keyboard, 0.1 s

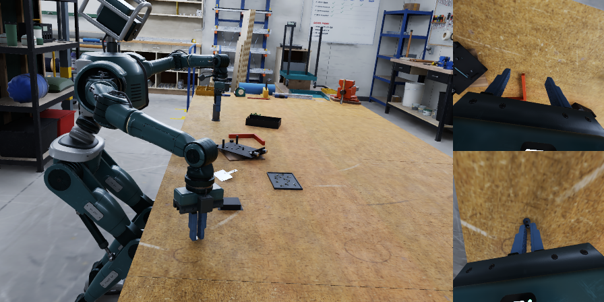R -41 493 889, 0 100 0, 87 0 49, 9. L -15 369 1849, 0 100 -1, -1 1 100, 72. Base. Camera 511, 2 30 95, 100 -6 0

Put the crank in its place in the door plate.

R> f2
